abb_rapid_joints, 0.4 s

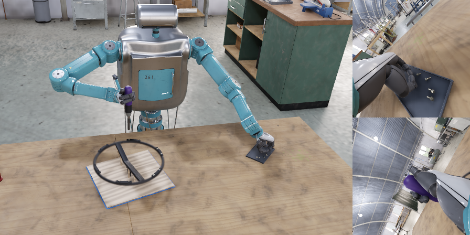R joints 68 63 -78 131 130 50 37, 536 -155 353, 45 80 40, 87 -49 0, 0, tips 66 96 78, 21 30 77, 5 27 64. L joints 69 26 -49 38 15 -94 107, 602 475 2, -1 6 -100, 20 -98 -6, 0, tips 18 -41 105, 19 -54 107, 7 -45 63. Torso joints 238. Base. Camera 1921 -370 1093, -82 23 -52, 24 97 5
T_ROB_R: MoveAbsJ [68.2,63.3,-78.5,130.6,129.7,50.4,36.7], vmax, fine, tool0;
T_ROB_R: g_MoveTo 0.0;
T_ROB_R: Set_thumb [65.5,95.9,78.2];
T_ROB_R: Set_index [20.8,29.8,77.3];
T_ROB_R: Set_middle [5.0,27.4,63.8];
T_ROB_L: MoveAbsJ [69.3,26.4,-49.1,38.1,15.1,-93.8,106.8], vmax, fine, tool0;
T_ROB_L: g_MoveTo 0.0;
T_ROB_L: Set_thumb [17.7,-40.7,105.4];
T_ROB_L: Set_index [19.0,-53.5,107.0];
T_ROB_L: Set_middle [6.5,-45.2,63.1];
Set_torso [238.1];
Set_base [0.0,0.0,0.0];

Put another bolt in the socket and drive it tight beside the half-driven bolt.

T_ROB_R: MoveAbsJ [68.4,63.5,-78.5,130.7,130.3,50.2,36.3], vmax, fine, tool0;
T_ROB_R: Set_thumb [64.2,95.3,80.1];
T_ROB_R: Set_index [21.7,30.8,65.7];
T_ROB_R: Set_middle [5.7,32.8,57.2];
T_ROB_L: MoveAbsJ [69.5,29.4,-49.1,47.5,15.5,-99.4,103.3], vmax, fine, tool0;
T_ROB_L: Set_thumb [17.9,-43.4,104.1];
T_ROB_L: Set_index [19.0,-50.8,105.6];
T_ROB_L: Set_middle [6.5,-44.6,63.9];
Set_base [0.0,-0.1,0.0];
